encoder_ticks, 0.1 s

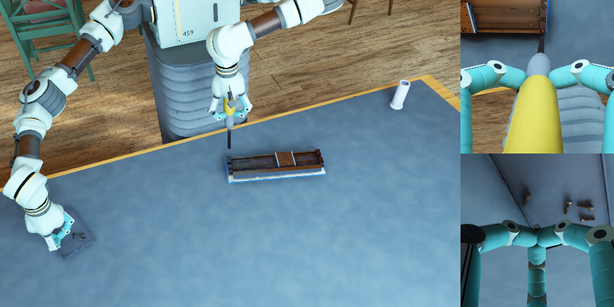R joints 58 55 -54 52 -142 104 84, 522 -567 33, 0 0 -100, 56 83 0, 0, tips 0 -8 133, 6 3 133, -5 2 133. L joints 111 8 -106 107 -100 90 -8, 407 -20 219, 1 5 -100, 27 -96 -4, 25, tips 0 21 131, 17 -10 132, -18 -10 131. Torso joints 344. Base. Camera 1218 -331 986, -63 24 -73, 36 93 0
2712,2669,1434,2642,427,3232,3007,0,0,-8,133,6,3,133,-5,2,133,3309,2143,846,3263,908,3068,1958,25,0,21,131,17,-10,132,-18,-10,131,344,0,0,2048

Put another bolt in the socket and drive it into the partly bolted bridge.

2716,2671,1432,2646,429,3237,2998,7,0,5,123,-11,-7,117,13,-8,116,3310,2144,846,3263,909,3068,1958,10,0,7,122,-4,2,114,-1,-1,119,344,0,0,2048
